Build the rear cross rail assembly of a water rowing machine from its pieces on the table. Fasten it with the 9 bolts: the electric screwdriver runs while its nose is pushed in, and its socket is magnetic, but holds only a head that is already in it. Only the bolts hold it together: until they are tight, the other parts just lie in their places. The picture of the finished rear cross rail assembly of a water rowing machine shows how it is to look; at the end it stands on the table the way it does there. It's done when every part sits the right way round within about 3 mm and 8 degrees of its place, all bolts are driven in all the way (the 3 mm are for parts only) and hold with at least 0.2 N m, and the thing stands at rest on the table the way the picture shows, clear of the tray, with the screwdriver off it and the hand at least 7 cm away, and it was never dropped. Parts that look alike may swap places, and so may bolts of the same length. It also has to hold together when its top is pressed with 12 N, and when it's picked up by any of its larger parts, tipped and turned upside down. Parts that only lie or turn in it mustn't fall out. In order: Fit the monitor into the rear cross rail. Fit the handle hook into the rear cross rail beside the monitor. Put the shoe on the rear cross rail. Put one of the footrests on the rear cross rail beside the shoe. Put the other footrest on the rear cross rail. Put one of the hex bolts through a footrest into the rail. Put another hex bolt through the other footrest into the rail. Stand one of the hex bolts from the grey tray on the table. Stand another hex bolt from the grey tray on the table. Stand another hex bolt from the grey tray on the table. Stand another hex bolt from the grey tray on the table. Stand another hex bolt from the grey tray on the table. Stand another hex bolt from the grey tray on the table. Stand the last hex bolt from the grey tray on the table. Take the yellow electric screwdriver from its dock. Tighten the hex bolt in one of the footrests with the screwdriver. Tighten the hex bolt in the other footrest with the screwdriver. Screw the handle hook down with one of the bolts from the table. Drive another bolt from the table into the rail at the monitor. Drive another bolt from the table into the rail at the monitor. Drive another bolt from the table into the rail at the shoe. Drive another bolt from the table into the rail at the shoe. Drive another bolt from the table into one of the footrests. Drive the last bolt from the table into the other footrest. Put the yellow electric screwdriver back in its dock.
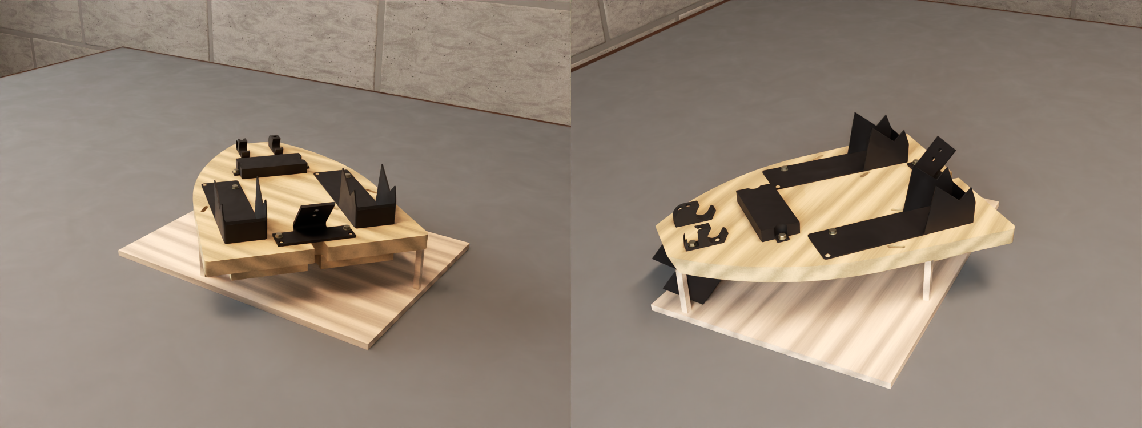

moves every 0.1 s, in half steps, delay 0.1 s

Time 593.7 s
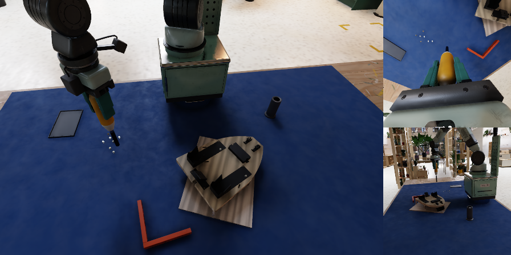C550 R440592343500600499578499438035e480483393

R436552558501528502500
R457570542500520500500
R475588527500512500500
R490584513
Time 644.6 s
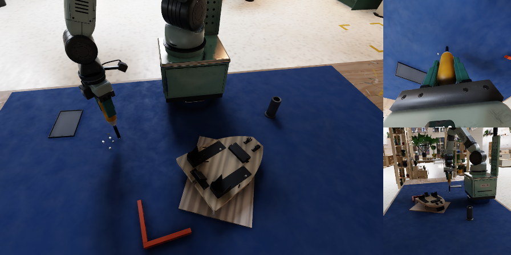C550 R432623371501600499571499430035e462490390

hold
hold
hold
hold
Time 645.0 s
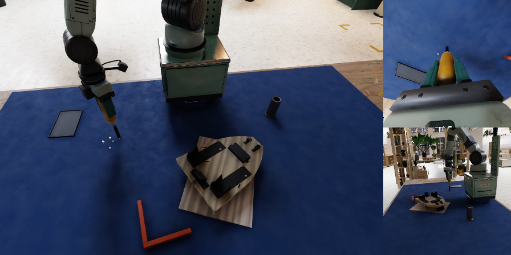C550 R432623371501600499571499430035e462490390

hold
hold
hold
hold
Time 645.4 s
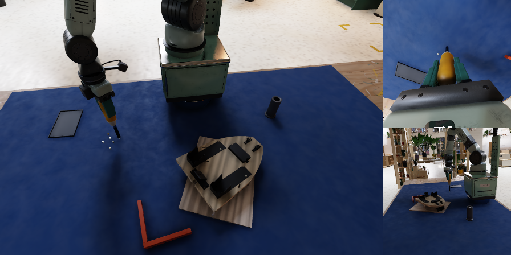C550 R432623371501600499571499430035e462490390

hold
hold
hold
hold
hold
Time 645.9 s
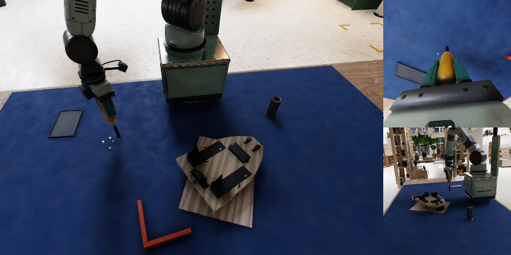C550 R432623371501600499571499430035e462490390

hold
hold
hold
hold
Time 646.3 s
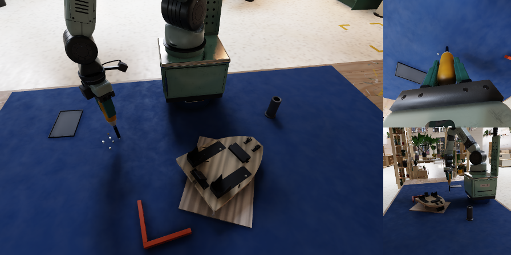C550 R432623371501600499571499430035e462490390

hold
hold
hold
hold
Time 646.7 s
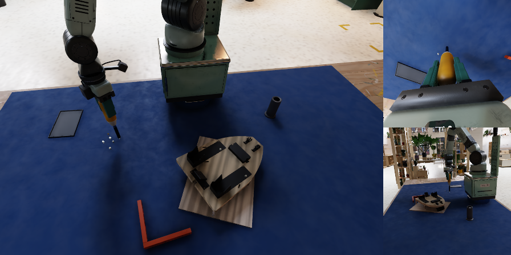C550 R432623371501600499571499430035e462490390

R500496500
R500476500
R500450500
R500422497
R505404491500496500500
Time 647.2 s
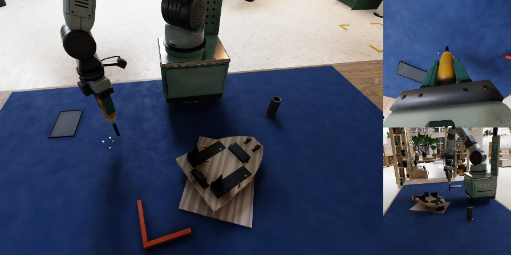C550 R432613370501600499571499430035e468485395

R517400474500490500500
R531410458500484500500
R547430443500478500500
R558450431500472500500
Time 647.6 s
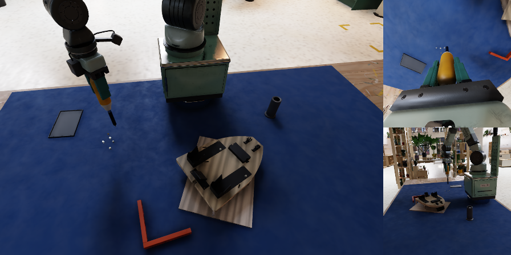C550 R437596364501600500577499436035e479479403

R569468426502470499500
R579482425502468499500
R584492432502468499500
R586496438500468500500
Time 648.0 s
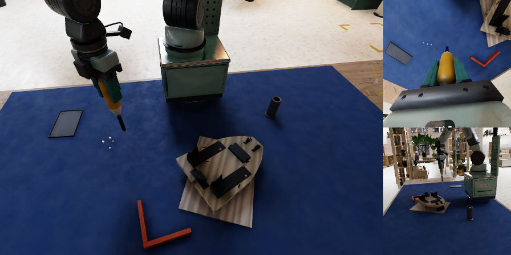C550 R452590348501600501589499455035e485479400

R591498444500470500500
R594500449500470500500
R597498454500470500500
R600498459502470499500
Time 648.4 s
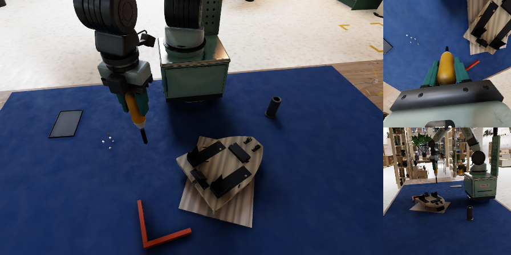C550 R472590337501600502597500476035e490480396

R601498464502470499500
R603500470501470502500
R604500477501472502500
R608498481502472499500
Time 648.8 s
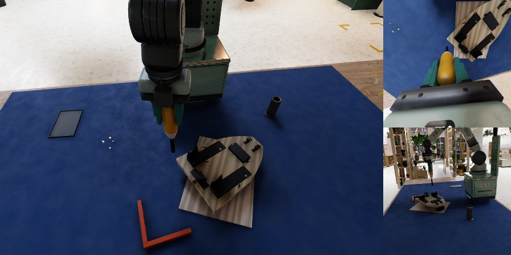C550 R494590329499600503600501498035e497482392

R605498488502472499500
R603500492500472500500
R604502500500472500500
R606504505500472500500
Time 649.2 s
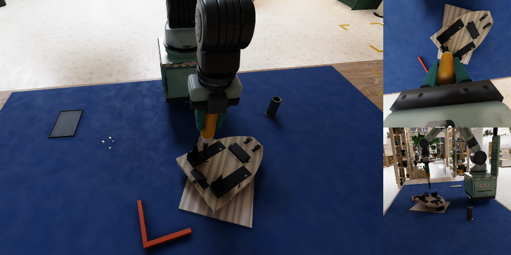C550 R517591327499600504598500519035e505484389

R601508512501472502500
R602514516502474499500
R597530520502476499500
R586542519500478500500
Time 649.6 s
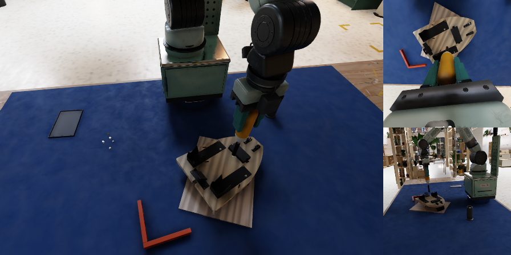C550 R539594330498600504592500538035e513488386

R552548515500486500500
R522546505
R506532501
R500514500
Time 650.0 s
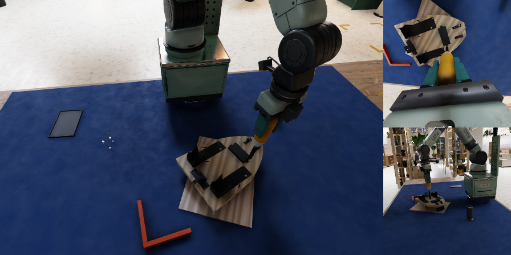C550 R549604332497600504589500546035e518492382

R500504500
R500504500
hold
hold
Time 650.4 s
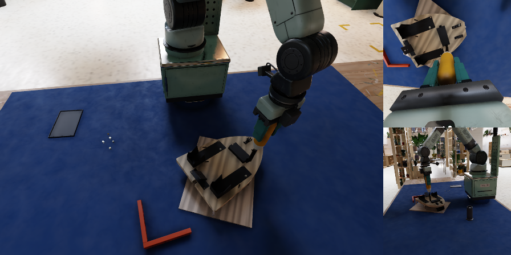C550 R549606332497600504589500546035e519492381

hold
hold
hold
hold
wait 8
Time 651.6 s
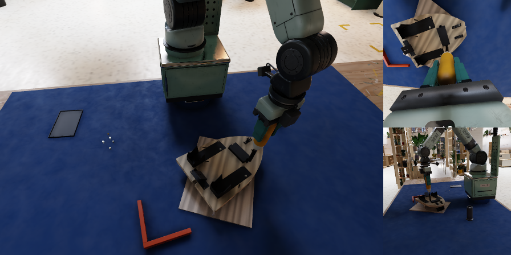C550 R549605332497600504589500546035e519492382

hold
hold
hold
hold
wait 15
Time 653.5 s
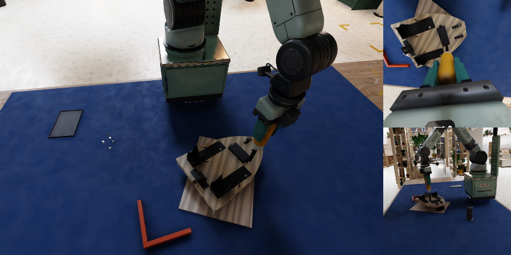C550 R549605332497600504589500546035e519492382

hold
R498498501
R498498504
R495500507498500501500
hold
R500498503
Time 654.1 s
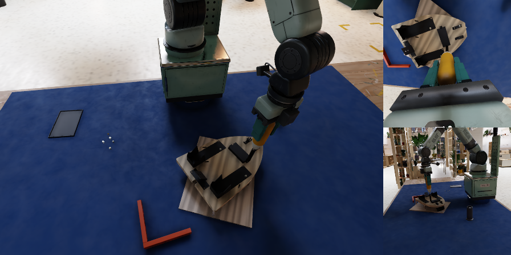C550 R548606333497600504589501546035e519492382

hold
hold
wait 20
R503500498501500502500
R505500496502500503500
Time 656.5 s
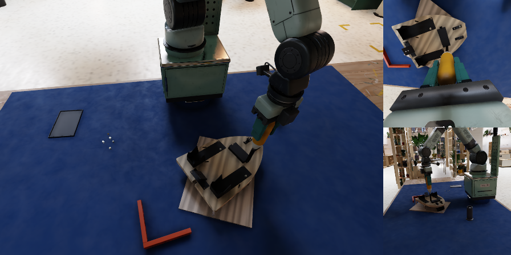C550 R549606333496600504589501546035e519492382

hold
hold
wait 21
R500500500
R500502500
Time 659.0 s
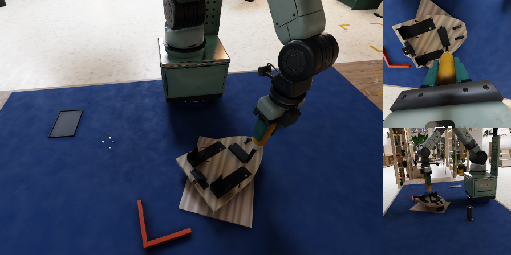C550 R549606333495600505589502546035e520493382

R500504500
R500504500
R500502500
R500502500
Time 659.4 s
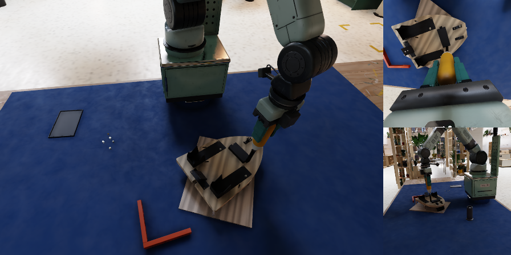C550 R549607333495600505589502546035e520493381

hold
hold
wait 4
R500500500
R500504500
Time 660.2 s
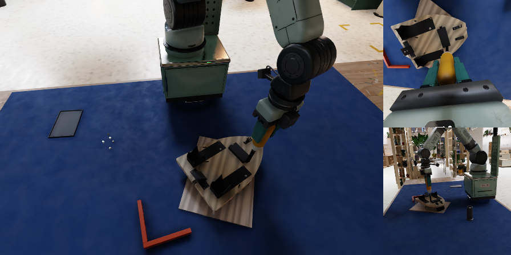C550 R549608333495600505589502546035e520493381

R500508500
R500510500
hold
hold
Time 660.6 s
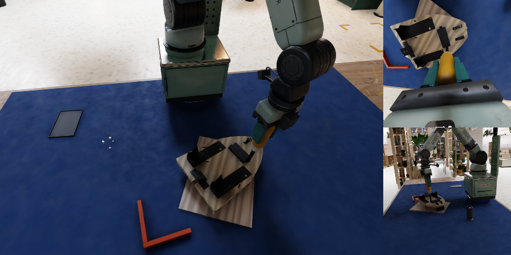C550 R549608333495600505589502546035e520494380

R500506500
R500508500
hold
hold
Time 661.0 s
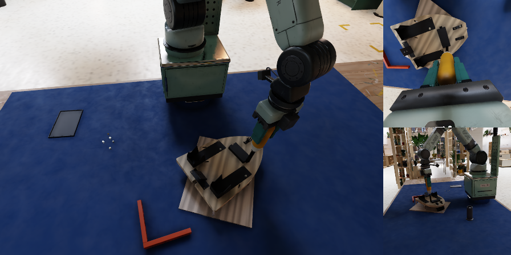C550 R549609333495600505589502546035e520494380

R500508500
hold
hold
R500508500
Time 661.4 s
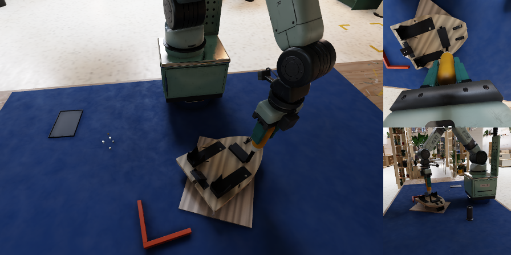C550 R549609333495600505589502546035e521494380

hold
hold
hold
R500508500
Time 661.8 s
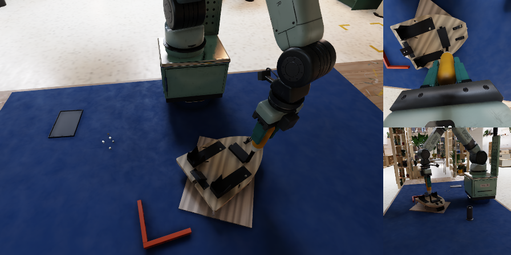C550 R549609333495600505589502546035e521494380

hold
R500508500
hold
R500510500
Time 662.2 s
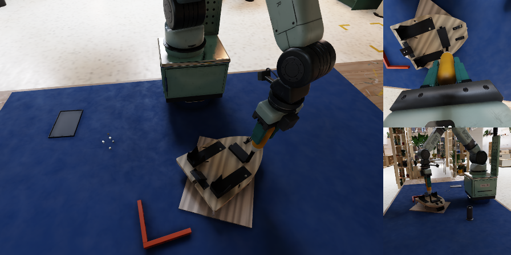C550 R549609333495600505589502546035e521494380

R500508500
hold
R500508500
hold
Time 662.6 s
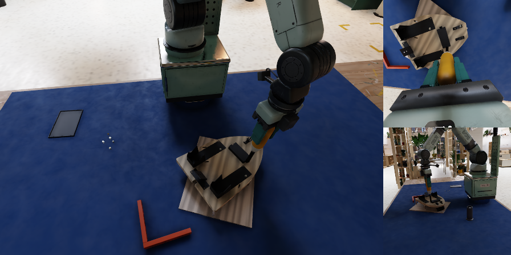C550 R549609333495600505589502546035e521494380

hold
R500508500
hold
hold
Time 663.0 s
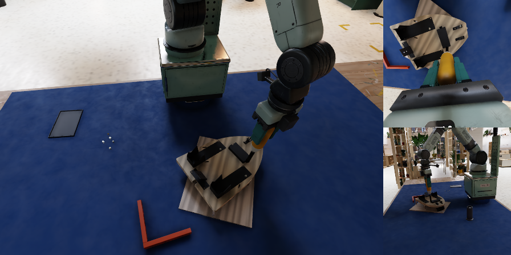C550 R549609333495600505589502546035e521494380

R500508500
hold
hold
R500508500
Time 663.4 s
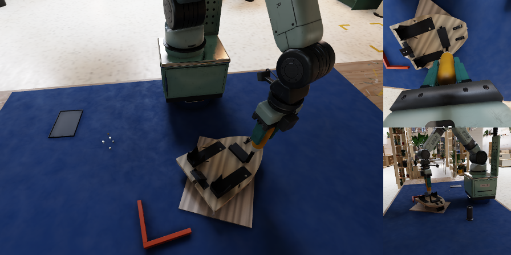C550 R549609333495600505589502546035e521494380

hold
hold
R500508500
hold
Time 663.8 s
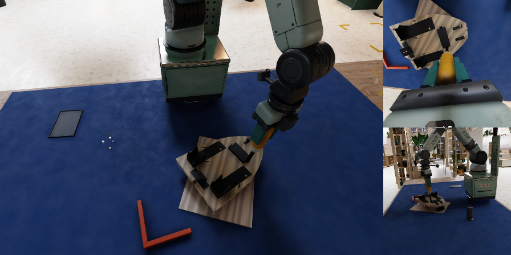C550 R549609333495600505589502546035e521494380

hold
R500508500
hold
R500508500
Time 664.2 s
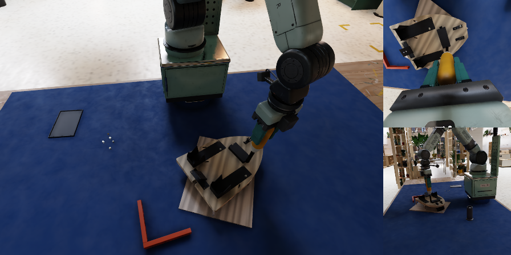C550 R549610333495600505588502547035e521494380

hold
hold
R500508500
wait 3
R500506500499498498500
R500502500499494498500
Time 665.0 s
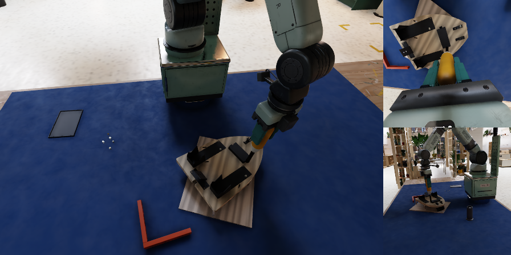C550 R549610333495600505589502546035e521494380

R500498500499494498500
R500496500
R500494500
R500490500
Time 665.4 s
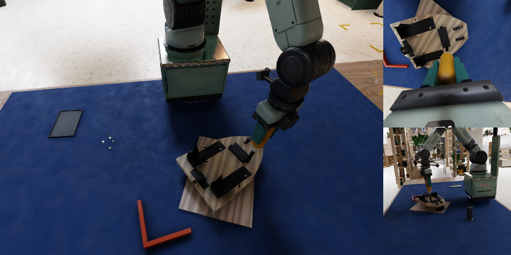C550 R549609333495600505587502549035e520494380

R502482499
R502476499
R500476497
R502474496
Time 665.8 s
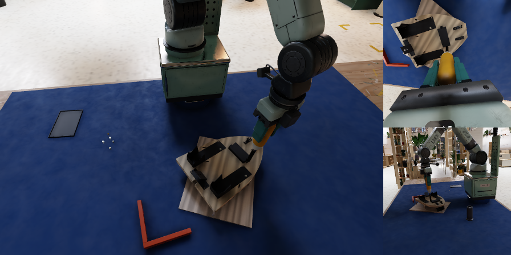C550 R549605333496600505587502549035e519492382

R503474498
R502476499
R502482499
hold
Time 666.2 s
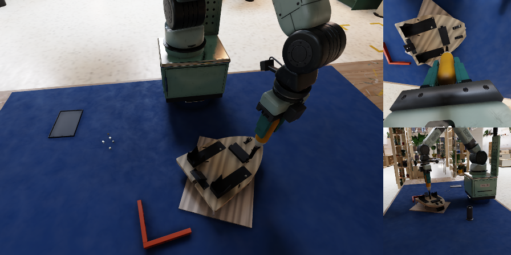C550 R550600332496600505587502549035e518491384

R500496500
R500498500
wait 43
R499496498
R488486494500502500500
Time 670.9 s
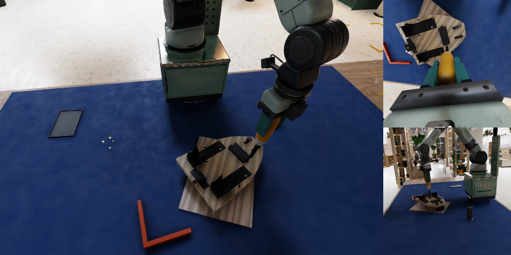C550 R550600332496600505587502549035e518491384

R471476489500506500500
R443476479499514498500
R416482472499520498500
R400486470499524498500
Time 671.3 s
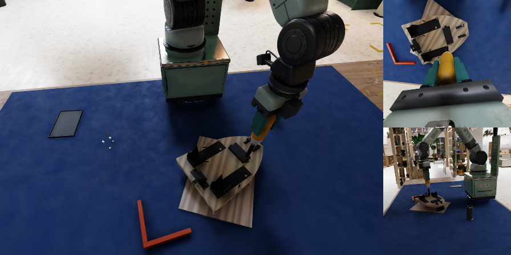C550 R541596329497600504591501542035e512488385

R399492475498524501500
R396496480498524501500
R392498486500526500500
R391498491499526498500
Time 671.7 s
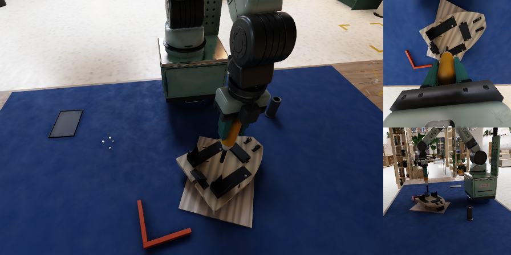C550 R519595324497600504597501526035e504487385

R392500496497526500500
R390500503497526500500
R395498509498526501500
R394498515498526501500
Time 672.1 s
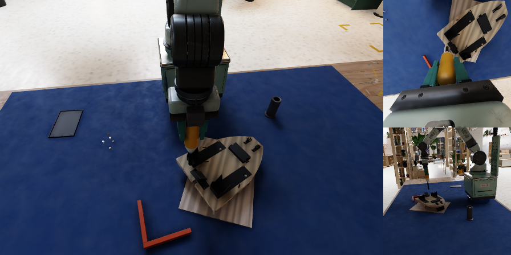C550 R496595324499600503600501506035e496486386

R394498517498526501500
R396498523499526498500
R397498530499526498500
R399498534498526501500
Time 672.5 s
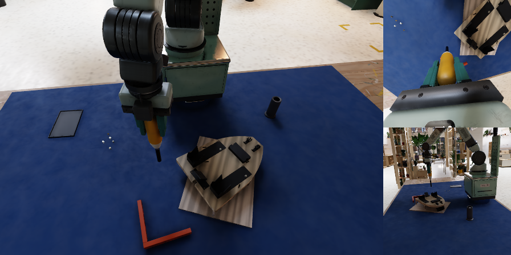C550 R473595328500600502599500487035e488485388

R399498539498526501500
R402500547498526501500
R404502553498526501500
R412504554498526501500
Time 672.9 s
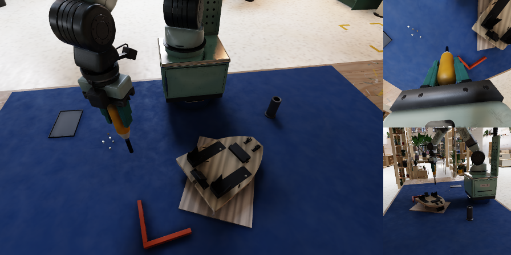C550 R452596337500600501595500468035e480484392

R412508559498528501500
R419520562498526501500
R424534565497524500500
R444556555500520500500
